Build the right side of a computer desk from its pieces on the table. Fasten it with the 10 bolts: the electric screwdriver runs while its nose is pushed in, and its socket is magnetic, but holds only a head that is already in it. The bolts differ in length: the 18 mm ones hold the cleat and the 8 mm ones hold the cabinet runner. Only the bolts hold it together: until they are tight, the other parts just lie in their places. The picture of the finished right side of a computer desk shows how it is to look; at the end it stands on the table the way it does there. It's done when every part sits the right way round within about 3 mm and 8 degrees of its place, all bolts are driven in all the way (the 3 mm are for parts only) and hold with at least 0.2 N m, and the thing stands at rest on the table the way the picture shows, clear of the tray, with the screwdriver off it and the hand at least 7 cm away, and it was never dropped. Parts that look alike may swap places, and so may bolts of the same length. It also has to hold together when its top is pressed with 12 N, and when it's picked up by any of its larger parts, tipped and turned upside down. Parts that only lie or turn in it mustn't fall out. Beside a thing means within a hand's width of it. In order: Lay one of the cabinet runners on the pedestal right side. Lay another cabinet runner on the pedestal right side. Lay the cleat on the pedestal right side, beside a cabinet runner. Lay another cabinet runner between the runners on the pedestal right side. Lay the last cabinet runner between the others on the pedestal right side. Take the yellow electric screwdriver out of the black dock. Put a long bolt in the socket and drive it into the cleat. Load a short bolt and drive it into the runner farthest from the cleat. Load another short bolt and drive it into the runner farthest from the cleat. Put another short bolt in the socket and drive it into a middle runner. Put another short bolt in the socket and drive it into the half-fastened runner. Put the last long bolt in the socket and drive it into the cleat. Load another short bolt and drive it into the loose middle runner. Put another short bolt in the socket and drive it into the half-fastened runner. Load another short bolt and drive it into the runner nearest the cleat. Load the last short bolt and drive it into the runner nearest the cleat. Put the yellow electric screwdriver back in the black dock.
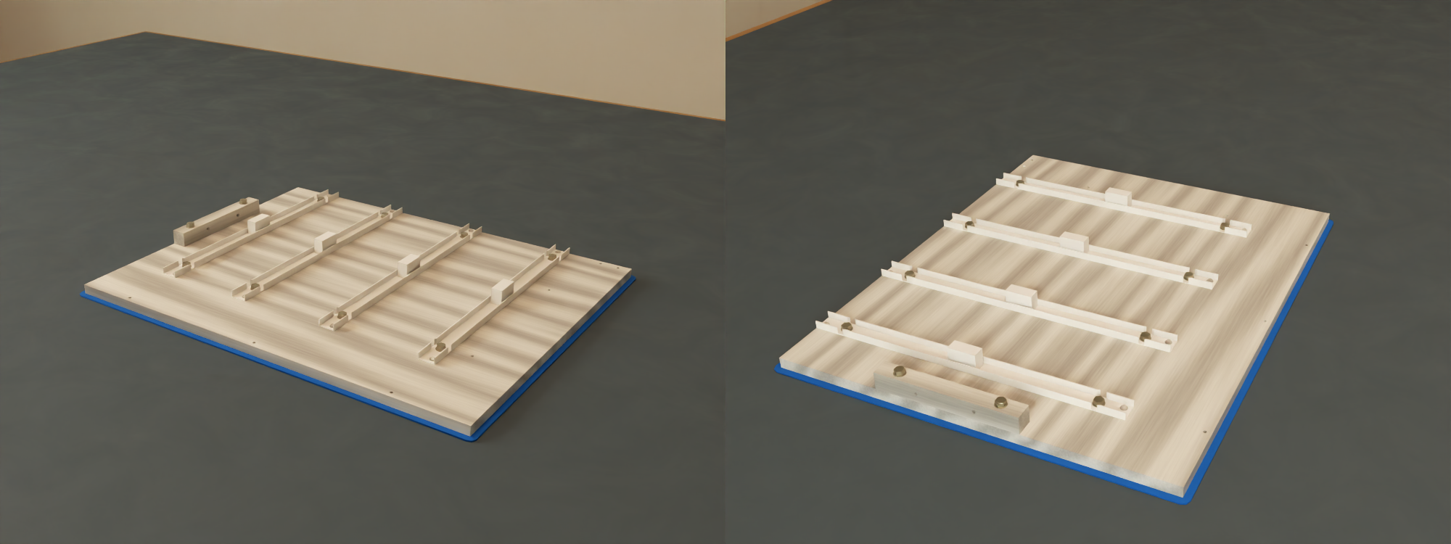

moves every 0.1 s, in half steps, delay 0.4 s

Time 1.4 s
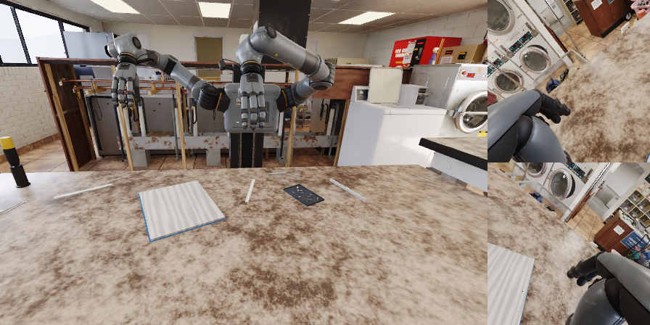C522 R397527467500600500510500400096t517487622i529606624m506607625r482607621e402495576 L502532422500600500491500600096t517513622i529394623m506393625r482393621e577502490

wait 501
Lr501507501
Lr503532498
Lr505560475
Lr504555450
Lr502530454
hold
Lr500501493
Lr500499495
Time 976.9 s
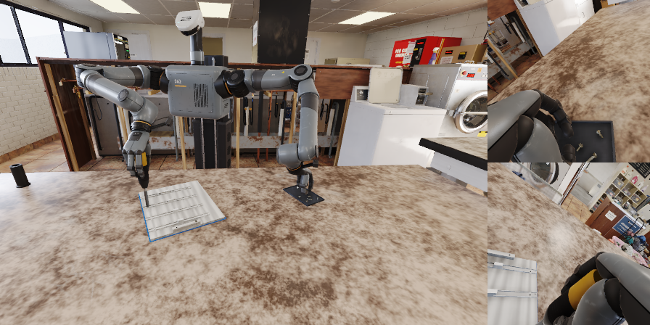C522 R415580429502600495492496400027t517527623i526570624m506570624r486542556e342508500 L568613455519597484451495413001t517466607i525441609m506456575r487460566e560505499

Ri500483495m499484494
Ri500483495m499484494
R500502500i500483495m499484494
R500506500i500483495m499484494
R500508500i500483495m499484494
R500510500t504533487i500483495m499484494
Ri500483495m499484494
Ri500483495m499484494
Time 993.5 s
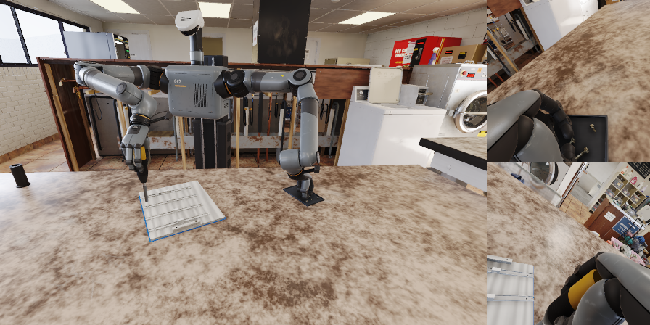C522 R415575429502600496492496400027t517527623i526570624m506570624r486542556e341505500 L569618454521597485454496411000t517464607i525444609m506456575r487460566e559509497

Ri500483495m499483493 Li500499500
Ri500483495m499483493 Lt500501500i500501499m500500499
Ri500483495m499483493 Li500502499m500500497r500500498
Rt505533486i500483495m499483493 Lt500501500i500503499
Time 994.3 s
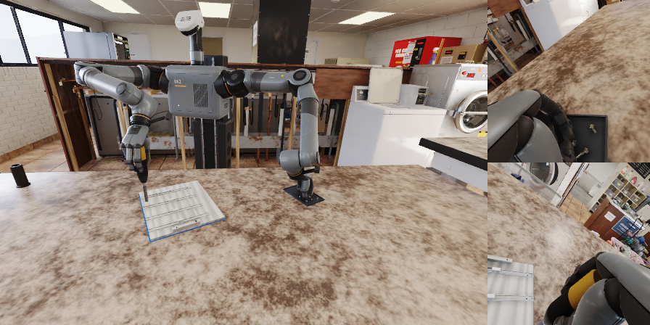C522 R415575429502600495492496400027t517527623i526570624m506570624r486542556e341505500 L569618454521597485454496411000t518462606i524449608m506456573r487460565e559509496

Ri500483495m499483493
Ri500483495m499483493
Ri500483495m499484493
Ri500483495m499484493
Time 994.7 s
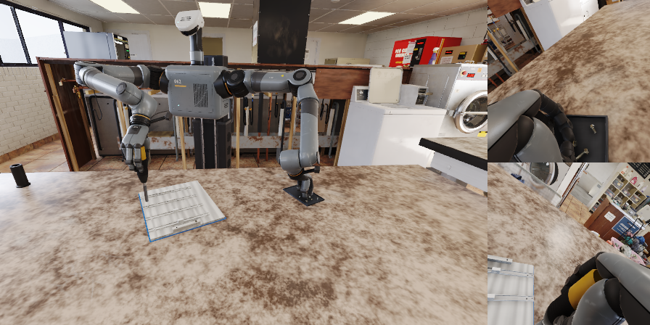C522 R415575429502600495492496400027t517527623i526570624m506570624r486542556e342505500 L569618454521597485454496411000t518462606i524449608m506456571r487459563e559509497

Ri500483495m499484493
Ri500483495m499484494
Rt503533487i500483495m499484494
Ri500483495m499484494
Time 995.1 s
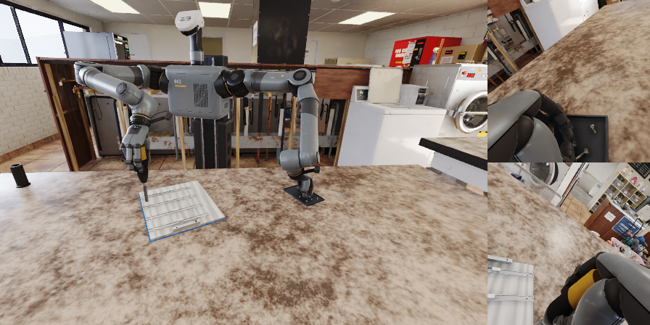C522 R415575429502600495492496400027t518527623i526570624m506569624r486542556e341505500 L569618454521597485454496411000t518462606i524449608m506456570r487459562e559509497

Ri500483495m499484493
Ri500483495m499484493
Ri500483495m499484493
Ri500483495m499484493
Ri500483495m499484494
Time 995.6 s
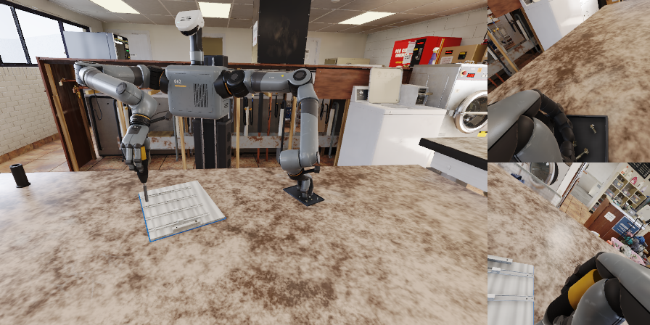C522 R415575429502600495492496400027t517527623i526570624m506570624r486542556e341505500 L569618454521597485454496411000t518462606i524449608m506456570r487459562e559509497

Ri500483495m499484494
Ri500483495m499484493
Ri500483495m499484493
Ri500483495m499484493
Ri500483495m499484493
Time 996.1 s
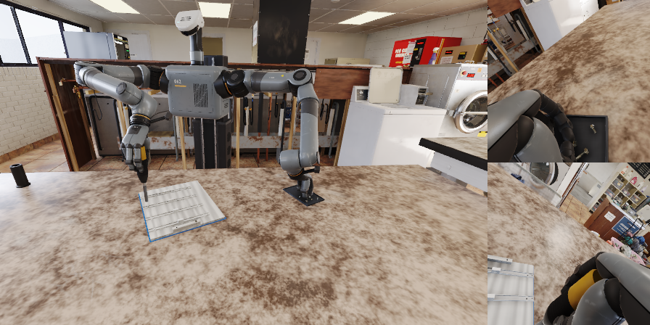C522 R415575429502600495492496400027t517527623i526570624m506570624r486542556e341505500 L569618454521597485454496411000t518462606i524449608m506456570r487459562e559509497

Ri500483496m499484494
Ri500483495m499484494
Ri500483495m499484494
Ri500483495m499483494
Ri500483495m499483493
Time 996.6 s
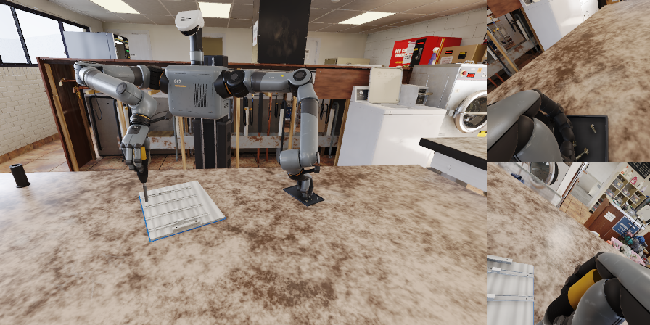C522 R415575429502600495492496400027t517527623i526570625m506570624r486542556e341505500 L569618454521597485454496411000t518462606i524449608m506456570r487459562e559509497

Ri500483495m499483493
Ri500483495m499483493
Ri500483495m499483493
Ri500483495m499483493
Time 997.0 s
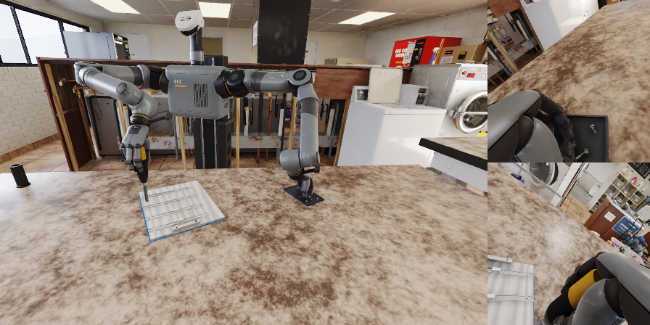C522 R415575429502600495492496400027t517527623i526570625m506570624r486542556e341505500 L569618454521597485454496411000t518462606i524449608m506456570r487459562e559509497

Ri500483495m499483493
Ri500483495m499483493
Ri500483495m499483493
Ri500483495m499483493
Ri500483495m499483493
Ri500483495m499483493
Ri500483495m499483493
Ri500483495m499483493
Ri500483495m499483493
Ri500483495m499483493
Ri500483495m499483493
Ri500483495m499483493
Ri500483495m499483493
Ri500483495m499483493
Rt503533487i500483495m499483493
Ri500483495m499483493
Ri500483495m499483493
Ri500483495m499483493 L502500501
R504496502i500483495m499483493 L501486503
R509492504500498500500i500483495m499483493 L500468504497498501500
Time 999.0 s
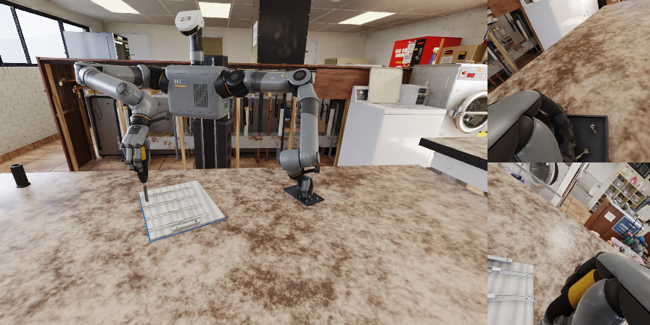C522 R415575429502600495492496400027t517527623i526570625m506570624r486542556e341505500 L569618454521597485454496411000t518462606i524449608m506456570r487459562e559509497

R515490505500496500500t505533487i500483495m499483493 L496452505487492500500t500499500
R519488507500496500500i500483495m499483493 L488448506475484501500
R523486507500494500500i500483495m499483493 L479462506465474503500
R529486505500492500500i500483495m499483493 L473480505455468505500
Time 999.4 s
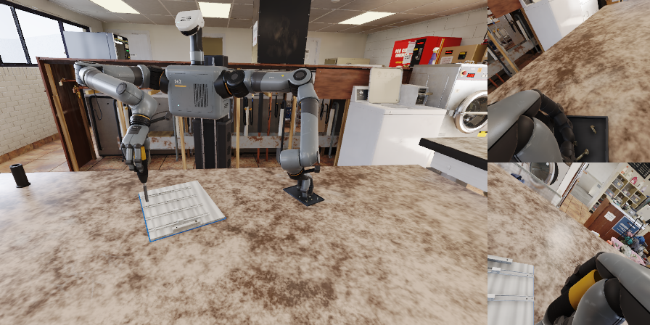C522 R415575429502600496492496400027t516527623i526570624m506570624r486542556e342505500 L569617454521597485454496411000t518462607i524449609m506456570r487459562e559508497

R533486505500492500500i500483495m499483493 L471492504452464508500
R535484506498492499500i500483495m499483493 L471496506455462511500
R539482508498490499500i500483495m499483493 L469496505457460515500
R539480508500490500500i500483495m499483493 L467496504456458517500
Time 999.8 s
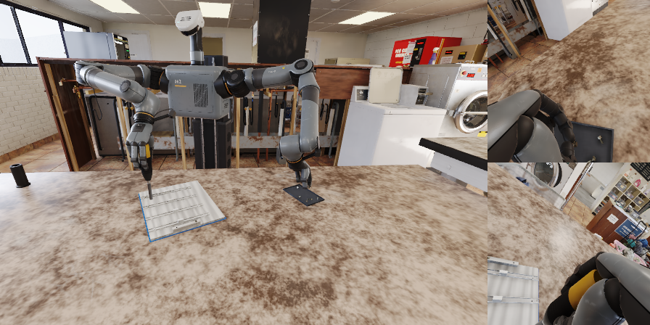C522 R420573430502600496496496400027t517527623i526570624m506570624r486542556e344505499 L566607455523592467468475408000t517462607i524449609m506456570r487459562e561496506

R539480506500490500500i500483495m499483493 L463496502460458518500
R539482506500490500500i500483495m499483493 L462496501465456521500
R539484508500492500500i500483495m499483493 L460496500468454525500
R539482510500492500500i500483495m499483493 L458494500471454528500
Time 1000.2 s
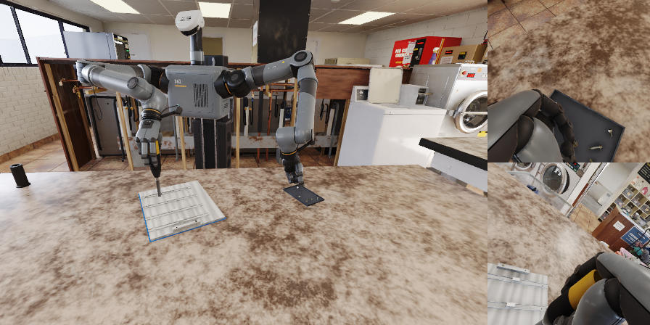C522 R427570431502600495502495400027t517527623i526570624m506570624r486542556e346504497 L560606454529580447494446416000t517462607i524449609m506456570r487459562e561491511

R539480510500490500500i500483495m499483493 L456492499478454532500
R539478512500490500500i500483495m499483493 L454492498483452534500
R539480510500490500500i500483495m499483493 L451490496490452535500
R539482508499490497500i500483495m499483493 L451488496496454536500
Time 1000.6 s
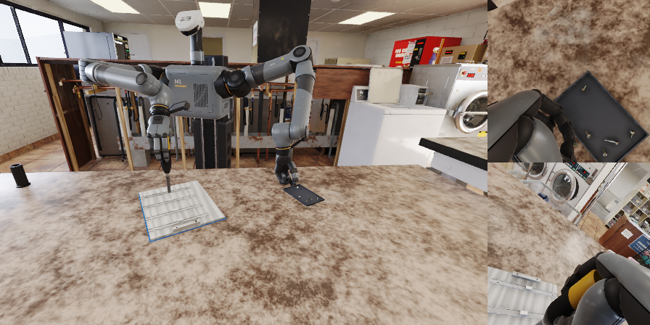C522 R436567433502600496509496401027t517527623i526570624m506570624r486542556e351503494 L552604454538568437529427438000t517462607i524449609m506456570r487459562e561486515

R539482508499490497500i500483495m499483493 L454488493503456539500
R539482510500490500500i500483495m499483493 L455488492511456541500
R541482511500490500500i500483495m499483493 L454486489518458540500
R539482510500492500500i500483495m499483493 L452488488523462540500
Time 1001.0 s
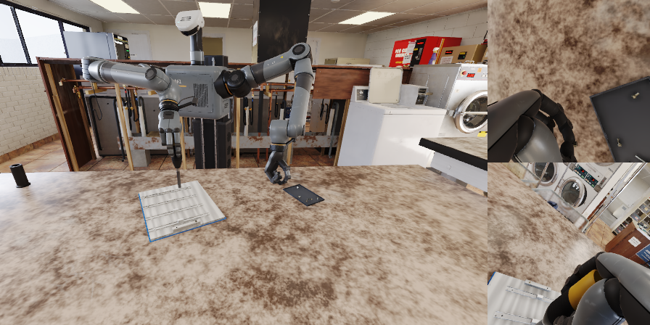C522 R445562435502600496518496402027t517527623i526570624m506570624r486542556e357501491 L541602454543571445569434469000t517462607i524449609m506456570r487459562e560484518

R539482508500492500500i500483495m499483493 L457490488528464538500
R539482506500490500500i500483495m499483493 L459488489534466536500
R539482506500490500500i500483495m499483493 L461488490537468534500t500499499
R539480506498490499500i500483495m499483493 L463490489540470533500
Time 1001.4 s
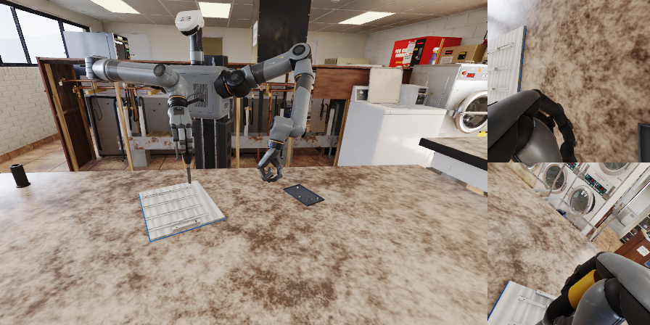C522 R454559437503600497525496403027t517527623i526570624m506570624r486542556e362500489 L530600452534588467592461492000t517462607i524449609m506456570r487459562e561486517

R538478505498490499500i500483495m499483493 L465494490543470530500
R536478509501490498500i500483495m499483493 L467494491546470529500
R536480509501490498500i500483495m499483493 L467494491547472527500
R538480509500490500500i500483495m499483493 L469496491548472525500
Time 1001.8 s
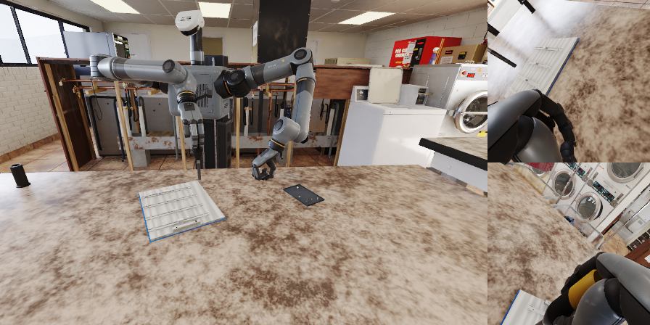C522 R463555438503600497532496405027t517527623i526570624m506570624r486542556e368499487 L520598451513599499599487510000t517462607i524450609m506456570r487459562e562492511

R542480509500492500500i500483495m499483493 L470498492549472522500e489536459
R542482509500492500500i500483495m499483493 L472500493549472522500
R540484508500490500500i500483495m499483493 L470500492549474519500i500501500
R539482508498490499500i500483495m499483493 L473502496549472517500
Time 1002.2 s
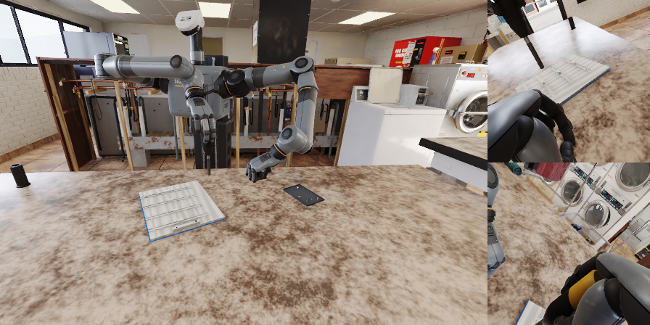C522 R471551440504600497539496408027t517527623i526570624m506570624r486542556e374498486 L512596449488593534595501530000t517462607i524450608m506456570r487459562e561501502

R537484507498490499500i500483495m499483493 L473500496549470517500
R536490509500492500500i500483495m499483493 L472500498550470516500t501498500
R531498513501492498500i500483495m499483493 L472502498551470514500
R524504514i500483495m499483493 L472502498549470513500
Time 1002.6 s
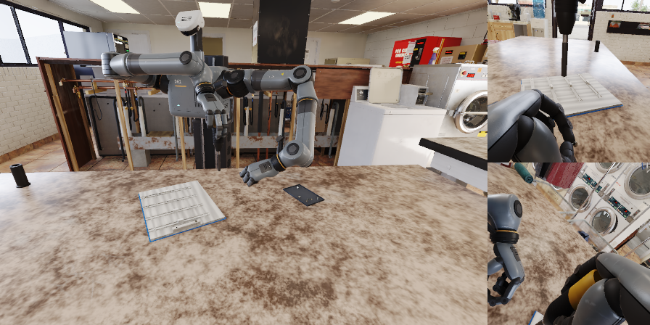C522 R481548442504600498546496411027t517527623i526570624m506570624r486542556e381497485 L505595448464571561586500550000t517462607i524450608m506456570r487459562e558509494

R514514511498498499500i500483495m499483493 L472502498548468510500
R506518512500498500500i500483495m499483493 L473500500549466508500
R501518512500498500500i500483495m499483493 L476500499548466506500
R498516508i500483495m499483493 L478502500545470504500
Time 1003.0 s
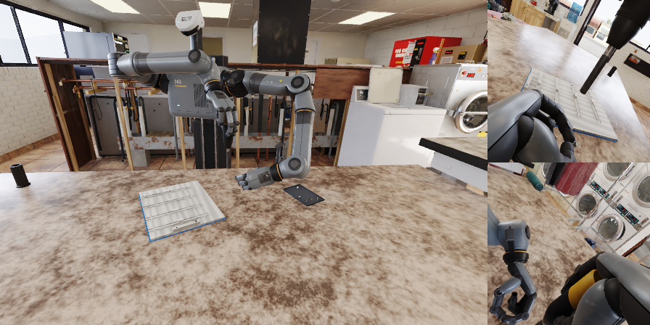C522 R488547444504600498551496414027t517527623i526570624m506570624r486542556e386498484 L498595448442539572573487567000t517462607i524450609m506456570r487459562e556516491

R499512506i500483495m499483493 L483502503532478502500
R500506504i500483495m499483493 L491500505520486501500
Ri500483496m499483493 L496500503509492500500
R499498502i500483496m499483493
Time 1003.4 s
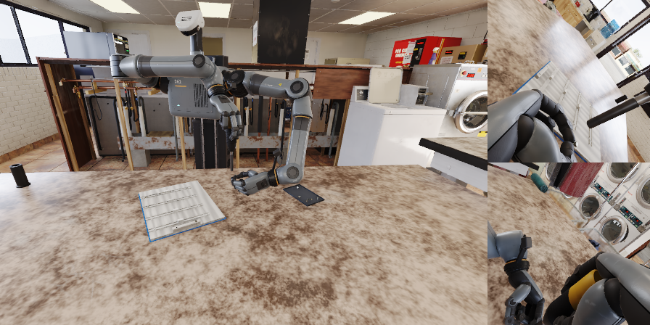C522 R490551446504600498552496415027t517527623i526570624m506570624r486542556e387499484 L493594447425512565559467574000t518461607i524450609m506456570r487459562e557518492

Ri500483495m499483493
Ri500483495m499483493
Ri500483495m499483493
Ri500483495m499483493
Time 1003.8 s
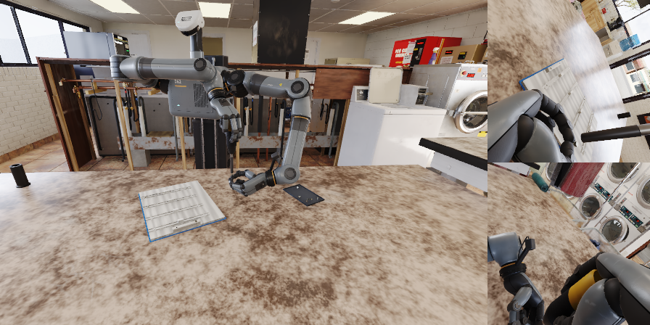C522 R490553447504600498552496415027t517527623i526570625m506570624r486542556e387499484 L490594447417500556550454573000t518461607i524450609m506456570r487459562e557517493

Ri500483495m499483493
Ri500483495m499483493
Ri500483495m499483493
Ri500483495m499483493
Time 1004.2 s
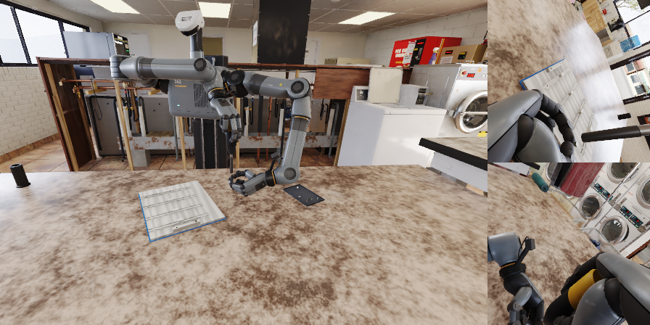C522 R490553447504600498552496415027t517527623i526570625m506570624r486542556e387499484 L490594447418500557550455574000t518461607i524450609m506456570r487459562e557517493

Ri500483495m499483493
Ri500483495m499483493
Ri500483495m499483493
Ri500483495m499483493
Ri500483495m499483493
Ri500483495m499483493
Ri500483495m499483493
Ri500483495m499483493
Rt505533487i500483495m499483493
Ri500483495m499483493
Ri500483495m499483493
Ri500483495m499483493
Ri500483495m499483493 Lt500498499
Ri500483495m499483493
Ri500483495m499483493
Ri500483495m499483493
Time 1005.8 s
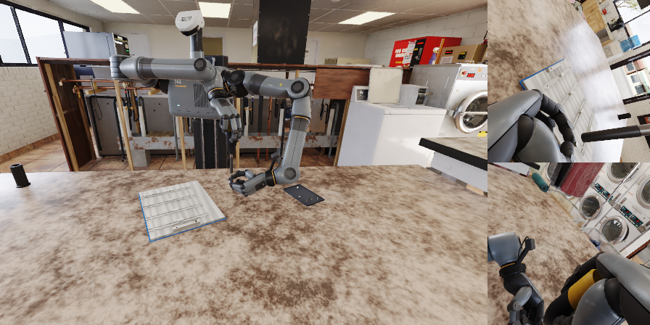C522 R490553447504600498552496415027t517527623i526570625m506570624r486542556e387499484 L490594447418500557550455574000t518461607i524450609m506456570r487459562e557517493

Ri500483495m499483493
Ri500483495m499483493
Ri500483495m499483493
Ri500483495m499483493
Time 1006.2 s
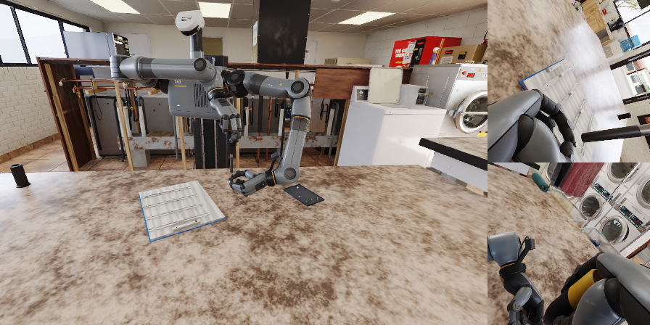C522 R490553447504600498552496415027t517527623i526570625m506570624r486542556e387499484 L490594447418500557550455574000t517461607i524450609m506456570r487459562e557517493

Ri500483495m499483493
Ri500483495m499483493
Rt504533487i500483495m499483493
Ri500483495m499483493
Ri500483495m499483493
Ri500483495m499483493
Ri500483495m499483493
Ri500483495m499483493
Ri500483495m499483493
Ri500483495m499483493
Ri500483495m499483493
Ri500483495m499483493
Ri500483495m499483493
Ri500483495m499483493
Ri500483495m499483493
Ri500483495m499483493
R499498502t503533487i500483495m499483493
R502502505i500483495m499483493 Lt501498499
R504506511i500483495m499483493
R504506511t504533487i500484495m499483493
R499506506i500484495m499483493 L499498502
R497504501i500484495m499483493
R498502499i500484495m499483493
R498500499i500484495m499483493
